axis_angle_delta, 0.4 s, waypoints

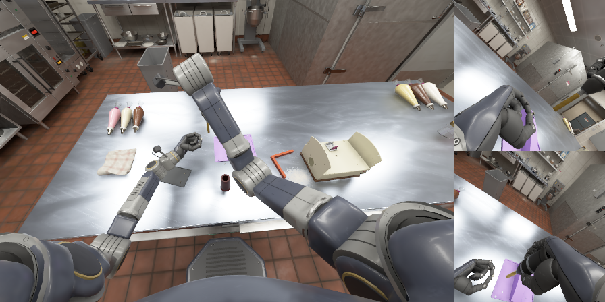R 570 41 308, 7 1 -100, 98 -16 7, 26, tips 14 27 124, 23 68 125, 7 69 125, -10 43 56, -22 42 51. L 574 72 138, 11 -99 2, -99 -11 0, 0, tips 18 -40 106, 20 -53 108, 6 -44 64, -10 -42 58, -21 -41 52. Base. Camera 108 -4 675, 59 -5 -80, -7 -100 0

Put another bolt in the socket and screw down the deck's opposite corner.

right position: 0.1 0.0 0.1; rotation: 0.38 -0.04 0.92 0.6; gripper: 1.1; thumb: 0.4 2.9 -1.1; index: -0.2 -1.4 -0.5; middle: -0.1 -1.4 -0.5; ring: 0.0 -0.1 0.1; little: 0.0 0.0 0.0
left position: 0.7 -3.9 2.4; rotation: -0.89 -0.15 0.44 12.0; thumb: 0.0 -0.2 -0.2; index: 0.0 0.3 -0.2; ring: 0.0 0.1 0.0; little: 0.0 0.0 0.0
base: 0.0 0.0 0.0
